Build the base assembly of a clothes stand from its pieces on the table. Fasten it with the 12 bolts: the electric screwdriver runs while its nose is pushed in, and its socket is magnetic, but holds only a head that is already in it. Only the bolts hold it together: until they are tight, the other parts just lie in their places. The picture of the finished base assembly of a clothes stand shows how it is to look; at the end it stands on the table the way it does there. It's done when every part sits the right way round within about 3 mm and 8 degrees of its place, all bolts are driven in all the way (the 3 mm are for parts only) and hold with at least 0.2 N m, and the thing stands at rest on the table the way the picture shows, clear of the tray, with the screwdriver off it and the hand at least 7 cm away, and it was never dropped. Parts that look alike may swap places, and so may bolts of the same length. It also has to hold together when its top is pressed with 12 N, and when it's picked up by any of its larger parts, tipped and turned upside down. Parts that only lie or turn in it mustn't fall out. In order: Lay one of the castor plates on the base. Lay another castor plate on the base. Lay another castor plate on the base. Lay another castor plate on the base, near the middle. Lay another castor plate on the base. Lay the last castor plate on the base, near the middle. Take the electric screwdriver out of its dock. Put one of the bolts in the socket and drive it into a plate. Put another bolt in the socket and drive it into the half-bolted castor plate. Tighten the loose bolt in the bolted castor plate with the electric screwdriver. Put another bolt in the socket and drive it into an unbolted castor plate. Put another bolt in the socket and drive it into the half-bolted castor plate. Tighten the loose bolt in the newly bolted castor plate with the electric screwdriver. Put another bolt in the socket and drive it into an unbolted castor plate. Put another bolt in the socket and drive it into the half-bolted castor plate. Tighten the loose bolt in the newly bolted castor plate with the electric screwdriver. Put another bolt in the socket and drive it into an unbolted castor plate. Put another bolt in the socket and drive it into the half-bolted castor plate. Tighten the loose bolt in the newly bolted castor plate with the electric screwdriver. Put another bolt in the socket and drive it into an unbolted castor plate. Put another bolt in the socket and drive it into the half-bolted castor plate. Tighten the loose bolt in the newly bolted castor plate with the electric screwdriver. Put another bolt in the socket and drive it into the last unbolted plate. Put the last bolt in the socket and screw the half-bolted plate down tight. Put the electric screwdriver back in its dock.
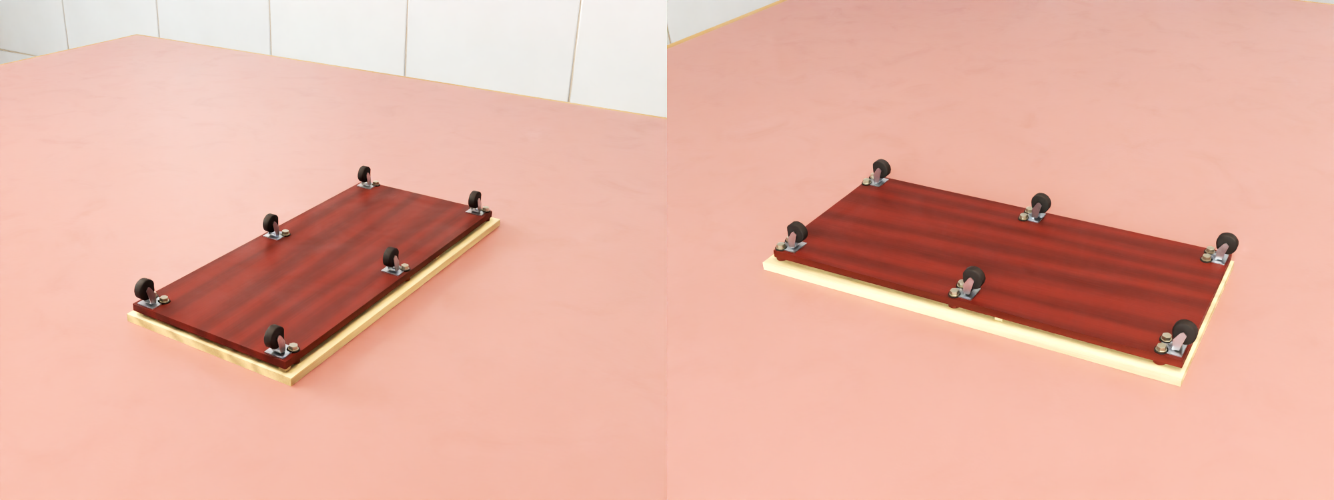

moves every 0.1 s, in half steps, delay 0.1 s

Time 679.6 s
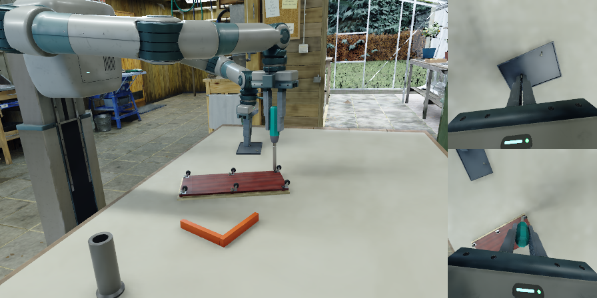C518 R537566483500600499582499442028e465497437 L520602563494600503461500408003e488520637

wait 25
L496504499
L496486501
L492464498
L488444490496500499500
L481434474488500499500
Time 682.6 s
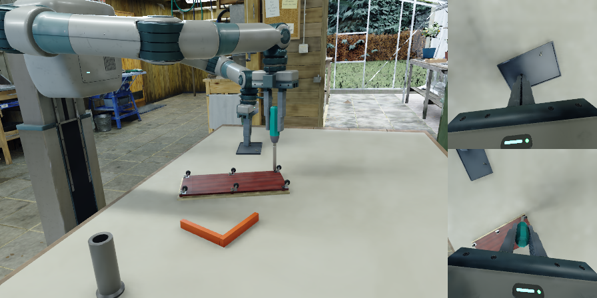C518 R537566483500600500582500442028e465497437 L520600563493600502461500408002e488519638

L464446444474502497500
L448462414460504495500
L433478393450508492500
L424484382446510491500
L419486376445512488500
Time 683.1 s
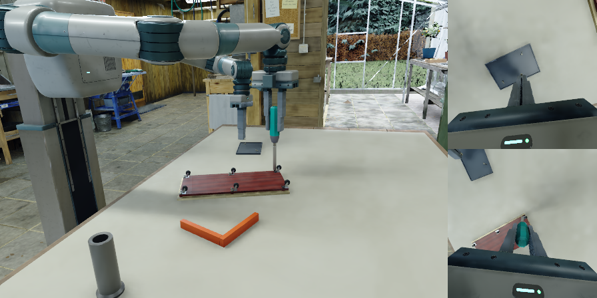C518 R537566483500600500581500442028e465497437 L512591549497598482458482411002e485520642

L418486376446514486500
L414486373448516485500
L412486372451520483500
L413486377456524479500
L416486382461526476500
